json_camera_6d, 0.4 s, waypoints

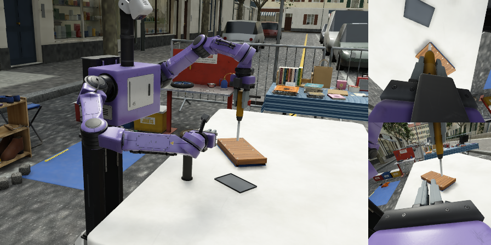R 107 42 1382, 40 -17 90, 91 15 -38, 10. L 238 -77 1500, -4 96 28, -74 -21 64, 30. Base. Camera 1392, 3 -96 -28
{"right": {"position": [0.107, 0.042, 1.382], "rotation": [0.068, -0.975, -0.212, 0.912, 0.146, -0.383], "gripper": 0.010}, "left": {"position": [0.238, -0.077, 1.500], "rotation": [-0.675, 0.178, -0.716, -0.737, -0.214, 0.641], "gripper": 0.030}, "base": [0.000, 0.000, 0.000]}

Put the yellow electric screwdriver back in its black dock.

{"right": {"position": [0.074, 0.051, 1.347], "rotation": [0.066, -0.974, -0.217, 0.879, 0.160, -0.450], "gripper": 0.010}, "left": {"position": [0.215, -0.066, 1.456], "rotation": [-0.728, 0.169, -0.664, -0.684, -0.225, 0.693], "gripper": 0.000}, "base": [0.000, 0.000, -0.178]}
